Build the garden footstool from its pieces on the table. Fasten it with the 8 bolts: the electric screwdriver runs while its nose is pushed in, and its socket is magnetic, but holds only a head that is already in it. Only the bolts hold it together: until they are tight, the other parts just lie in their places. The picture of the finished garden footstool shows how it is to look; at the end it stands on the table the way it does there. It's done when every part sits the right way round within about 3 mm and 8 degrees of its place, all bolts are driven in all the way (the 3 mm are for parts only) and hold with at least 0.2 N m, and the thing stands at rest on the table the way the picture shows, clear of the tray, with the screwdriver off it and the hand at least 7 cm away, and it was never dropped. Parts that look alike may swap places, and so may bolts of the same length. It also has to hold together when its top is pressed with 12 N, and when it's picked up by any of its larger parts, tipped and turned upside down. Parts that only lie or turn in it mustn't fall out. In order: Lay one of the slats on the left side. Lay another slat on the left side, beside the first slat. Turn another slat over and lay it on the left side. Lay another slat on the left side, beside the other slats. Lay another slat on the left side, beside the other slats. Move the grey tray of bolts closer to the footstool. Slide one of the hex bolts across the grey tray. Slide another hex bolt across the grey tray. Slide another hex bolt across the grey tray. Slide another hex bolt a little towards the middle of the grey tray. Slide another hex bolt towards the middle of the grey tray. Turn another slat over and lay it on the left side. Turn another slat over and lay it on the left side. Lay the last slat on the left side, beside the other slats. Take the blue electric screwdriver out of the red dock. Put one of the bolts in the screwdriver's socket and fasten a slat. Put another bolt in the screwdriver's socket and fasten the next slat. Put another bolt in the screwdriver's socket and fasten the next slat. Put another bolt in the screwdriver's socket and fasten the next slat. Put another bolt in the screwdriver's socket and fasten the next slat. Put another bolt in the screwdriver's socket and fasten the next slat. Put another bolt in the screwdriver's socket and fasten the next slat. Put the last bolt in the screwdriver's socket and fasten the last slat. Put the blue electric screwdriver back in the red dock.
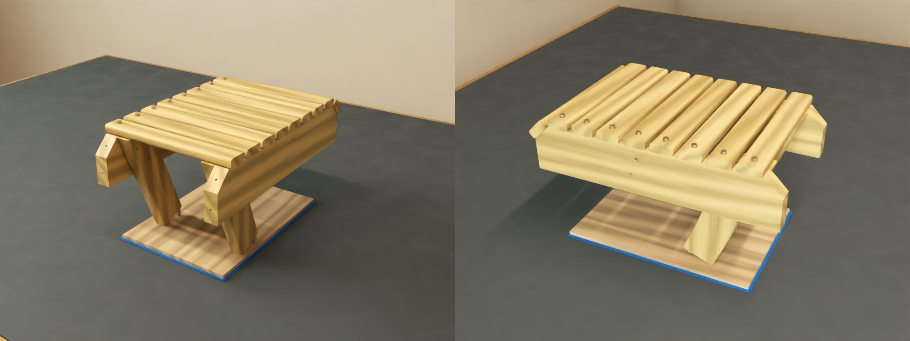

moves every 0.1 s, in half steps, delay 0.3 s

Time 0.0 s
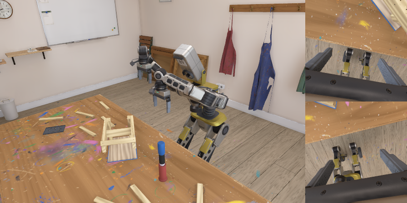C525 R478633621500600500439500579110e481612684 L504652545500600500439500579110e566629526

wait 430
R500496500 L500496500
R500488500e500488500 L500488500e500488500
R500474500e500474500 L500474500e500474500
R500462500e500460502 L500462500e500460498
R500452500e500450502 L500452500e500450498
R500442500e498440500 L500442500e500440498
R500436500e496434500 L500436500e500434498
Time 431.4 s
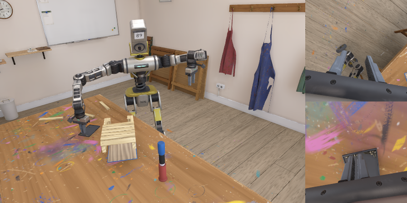C525 R364710582500600500406500534009e351634649 L563650637500600500442500418046e593613700

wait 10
R500504502
R503508508
R505514516
R506520522
R505524520
R505526514
R503520508
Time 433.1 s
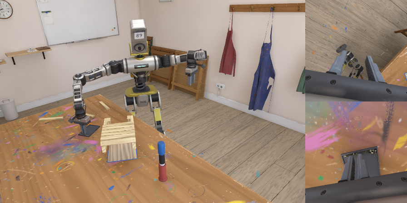C525 R365712584500600500406500534009e351634650 L563650637500600500442500418046e593613700

R502512502
R500506500
hold
hold
R500506500500498500497
hold
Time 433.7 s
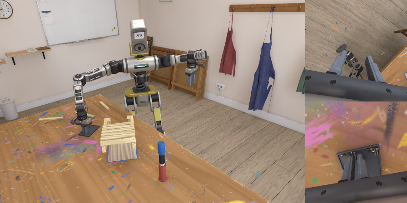C525 R365717587500600500406500534009e350635652 L564650637500600500442500418046e593613700

R500506500500500500500
R500506500500500500497
hold
hold
R500506500500500500508
hold
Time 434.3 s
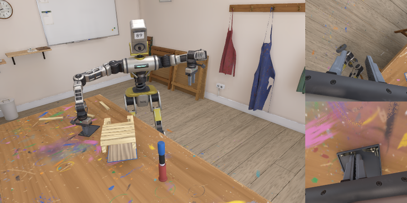C525 R365717587500600500406500534002e350635652 L564650637500600500442500418046e593613700

hold
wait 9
R502502502500500500490
R502496506
R509490519
R517486537
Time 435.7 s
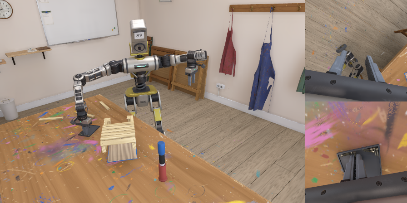C525 R365717587500600500406500534002e350635652 L564650637500600500442500418046e593613700

R526488552
R528494562
R531498564
R530500560
R528504550
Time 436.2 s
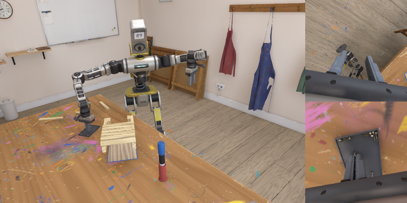C525 R370715595500600499406500533002e346633657 L563650637500600500442500418046e593613700

R521510541
R514512529
R507512516
R502510506
hold
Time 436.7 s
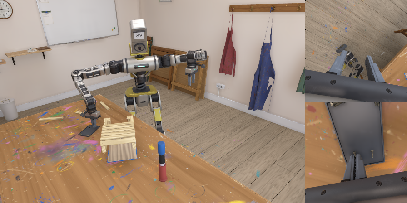C525 R377716609500600500406500534002e343630665 L563650637500600500442500418046e593613700

R500502500500500500514
R500502500502500500508
hold
R500502498500500500500
hold
